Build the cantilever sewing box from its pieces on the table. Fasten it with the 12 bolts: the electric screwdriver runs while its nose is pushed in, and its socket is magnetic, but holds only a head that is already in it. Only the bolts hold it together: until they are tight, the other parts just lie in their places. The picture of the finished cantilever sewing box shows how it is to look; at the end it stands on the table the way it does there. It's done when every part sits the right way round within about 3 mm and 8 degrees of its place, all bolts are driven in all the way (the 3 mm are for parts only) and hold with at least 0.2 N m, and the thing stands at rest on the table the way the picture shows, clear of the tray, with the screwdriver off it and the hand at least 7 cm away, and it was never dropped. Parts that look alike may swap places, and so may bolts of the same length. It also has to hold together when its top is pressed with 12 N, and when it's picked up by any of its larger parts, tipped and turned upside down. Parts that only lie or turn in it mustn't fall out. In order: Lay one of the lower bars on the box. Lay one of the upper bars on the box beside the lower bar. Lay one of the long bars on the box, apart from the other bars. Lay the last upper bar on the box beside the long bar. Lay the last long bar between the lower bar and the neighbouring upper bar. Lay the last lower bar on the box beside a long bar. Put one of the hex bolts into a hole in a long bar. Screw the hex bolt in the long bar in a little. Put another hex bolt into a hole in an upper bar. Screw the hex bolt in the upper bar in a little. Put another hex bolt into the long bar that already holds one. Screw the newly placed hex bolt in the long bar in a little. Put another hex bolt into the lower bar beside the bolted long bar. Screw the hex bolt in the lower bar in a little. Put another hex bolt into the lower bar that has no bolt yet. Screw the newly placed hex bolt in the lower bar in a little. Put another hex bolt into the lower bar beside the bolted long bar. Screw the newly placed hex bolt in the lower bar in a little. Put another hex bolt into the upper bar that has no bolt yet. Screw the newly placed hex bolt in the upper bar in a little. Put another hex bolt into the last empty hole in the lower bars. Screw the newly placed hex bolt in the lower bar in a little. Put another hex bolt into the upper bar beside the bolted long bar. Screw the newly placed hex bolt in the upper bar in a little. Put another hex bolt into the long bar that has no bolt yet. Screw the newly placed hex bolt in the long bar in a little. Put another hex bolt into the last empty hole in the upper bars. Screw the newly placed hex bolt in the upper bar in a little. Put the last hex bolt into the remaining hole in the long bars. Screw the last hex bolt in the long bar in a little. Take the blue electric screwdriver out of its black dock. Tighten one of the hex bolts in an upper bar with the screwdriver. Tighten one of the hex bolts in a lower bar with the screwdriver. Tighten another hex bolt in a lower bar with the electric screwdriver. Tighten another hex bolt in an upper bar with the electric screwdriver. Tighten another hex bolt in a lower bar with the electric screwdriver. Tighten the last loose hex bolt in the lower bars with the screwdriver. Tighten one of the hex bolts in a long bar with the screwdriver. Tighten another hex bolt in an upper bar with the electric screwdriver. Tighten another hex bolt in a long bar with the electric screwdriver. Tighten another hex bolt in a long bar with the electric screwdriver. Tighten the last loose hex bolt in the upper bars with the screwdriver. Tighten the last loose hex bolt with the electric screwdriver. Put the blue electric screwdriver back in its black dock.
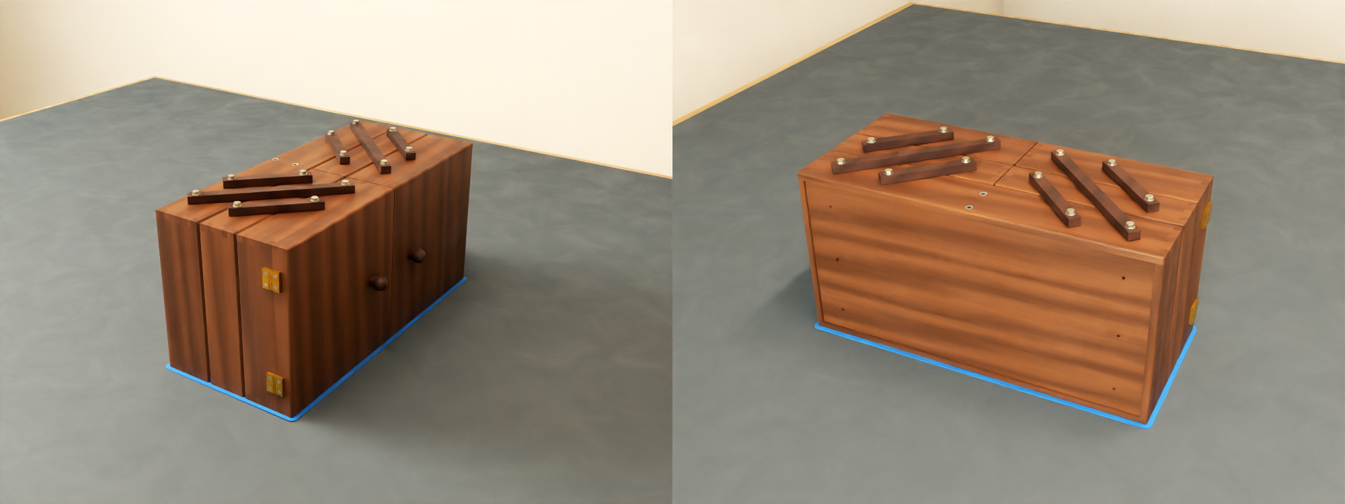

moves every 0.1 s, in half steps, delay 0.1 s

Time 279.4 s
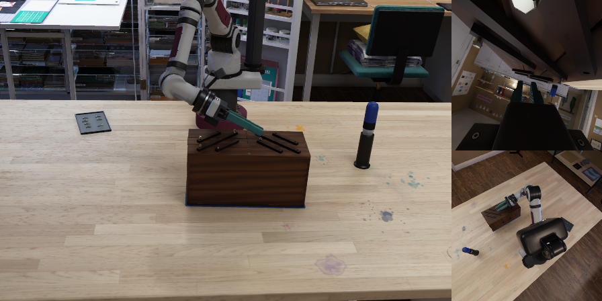C529 R530657564589544492494530595016

R500498500470452525500
R500500500470452523500
R500502500470450523500
R500502500470450523500
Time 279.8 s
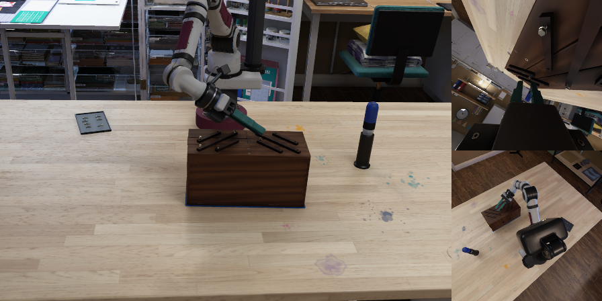C529 R529657564579560511455545577016

R500502500470450523500
R500502500470450523500
R500502500470450523500
R500504500471450522500
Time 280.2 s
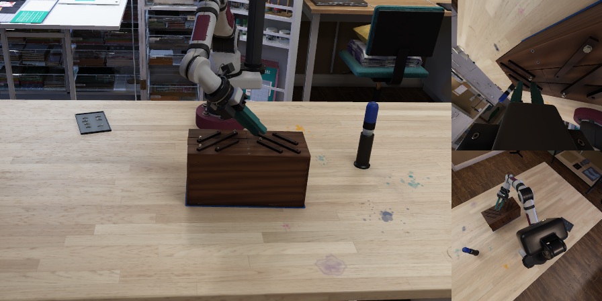C529 R529657564563575522426548548016

R500504500471450522500
R500506500470450523500
R500506500470450523500
R500506500470450523500
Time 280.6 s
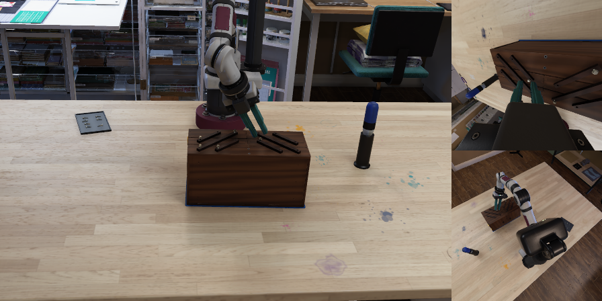C529 R529658564538590523408539501016

R498504499472450524500
R498504499472450524500
R500504500472452524500
R503504499475456523500
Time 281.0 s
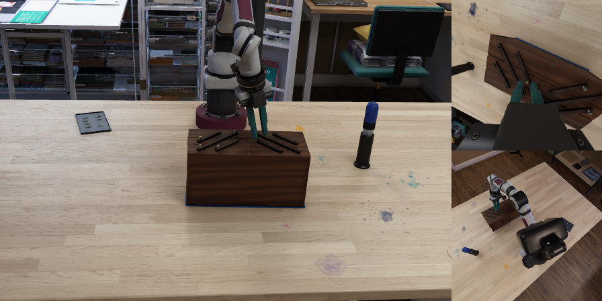C529 R529659564515598513410519460016

R503504499481462519500
R503502499485474512500
R501500498491484507500
R500500500496492505500
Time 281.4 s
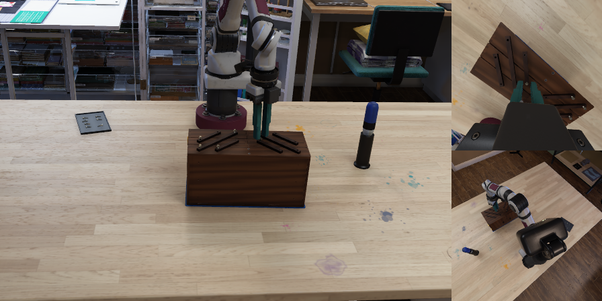C529 R529660564502600502421503439016

hold
hold
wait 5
R500502500
R500506500
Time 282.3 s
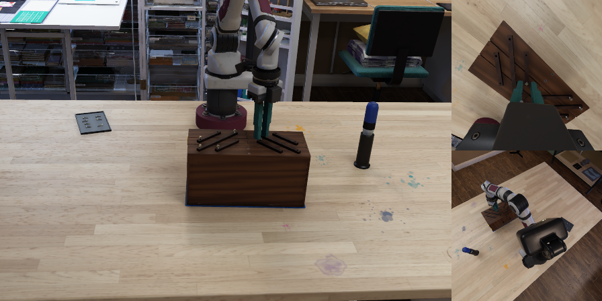C529 R529660564500600500423500436016

R497508501
R497506501
R500502500500500500484
hold
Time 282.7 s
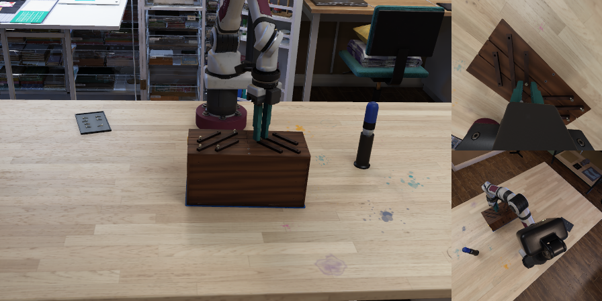C529 R529662564500600500423500436016

hold
hold
hold
hold
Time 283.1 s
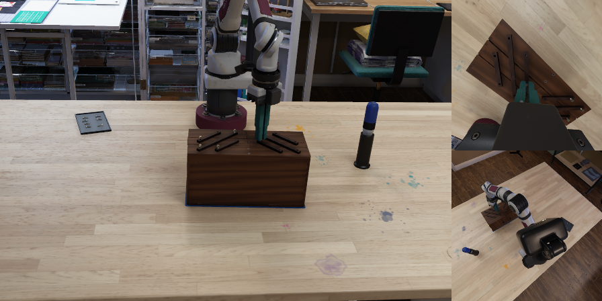C529 R529661564500600500423500436004

R500500500500492500508
R500500500500458500500
R500500500498424499500
R500500500498408499500
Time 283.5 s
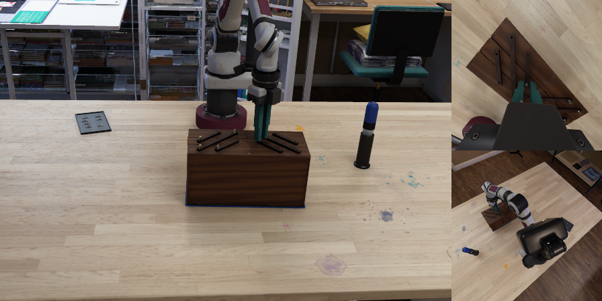C529 R529661564500600500438500422012

R498500499500404500500
R498500499500404500500
R500500500500414500500
R502498501500448500500
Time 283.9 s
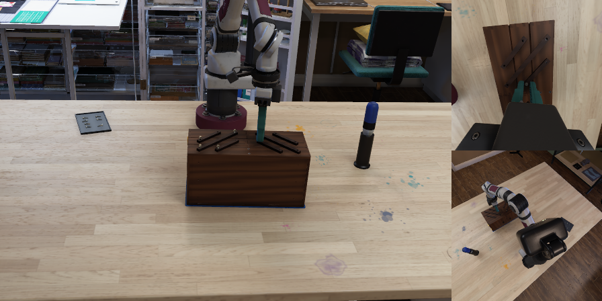C529 R529662564500600500502500400012

R500500500500482500488
R500500500
hold
hold
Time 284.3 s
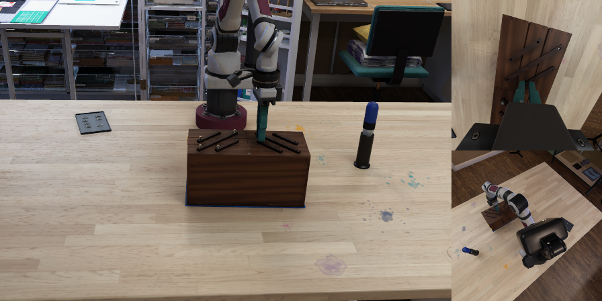C529 R529661564500600500518500402005

R500500500500492500507
R500500500498458499500
R501500498498424499500
R499500497500408500500
